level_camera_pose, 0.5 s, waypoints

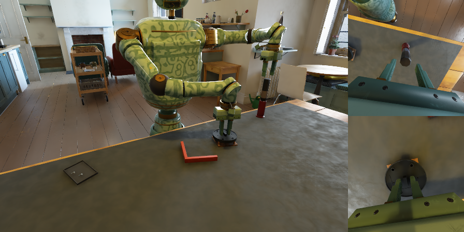R 231 444 792, 0 100 0, -99 0 -14, 24. L 512 236 1070, 0 100 0, 90 0 44, 52. Base. Camera 1252, 0 41 91, 100 1 0
R558611448500600500401500486024 L628559517500600500590500544052 B500500500

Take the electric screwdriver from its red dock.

R557609447500600499401500489024 L628573517
